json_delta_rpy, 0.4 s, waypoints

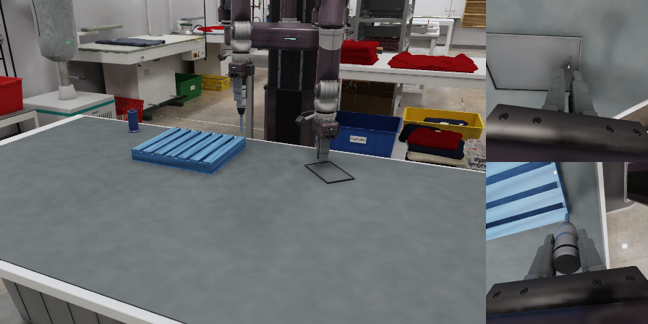R 306 -57 192, 0 -1 -100, -100 9 0, 33. L 373 262 35, 0 1 -100, -82 -57 -1, 12. Base. Camera 1628 515 532, -85 -36 -38, -39 92 0

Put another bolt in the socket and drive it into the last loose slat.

{"right": {"position": {"x": 4.2, "y": -0.6, "z": 0.4}, "grip": 0.00}, "left": {"position": {"x": 0.0, "y": 0.0, "z": -0.1}}}
